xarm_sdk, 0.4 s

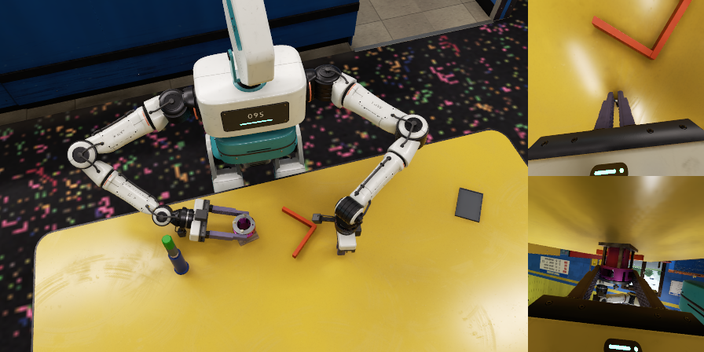R 367 -89 62, 21 95 -23, -98 21 0, 72. L 483 204 15, 0 1 -100, -99 14 0, 11. Base. Camera 1045 -69 1379, -54 5 -84, 16 99 -5
right.set_servo_cartesian([367.3, -88.9, 61.9, -179.9, 76.8, -102.0])
right.set_gripper_position(476)
left.set_servo_cartesian([482.7, 204.0, 15.3, 179.9, 0.3, -98.1])
left.set_gripper_position(70)
base.move(0.0, 0.0, 0.0)

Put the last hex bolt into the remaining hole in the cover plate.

right.set_servo_cartesian([367.4, -88.8, 61.9, -180.0, 76.7, -102.2])
right.set_gripper_position(433)
left.set_servo_cartesian([470.9, 184.1, 57.4, 181.7, -7.3, -97.2])
left.set_gripper_position(1)
base.move(0.0, 0.2, 0.0)
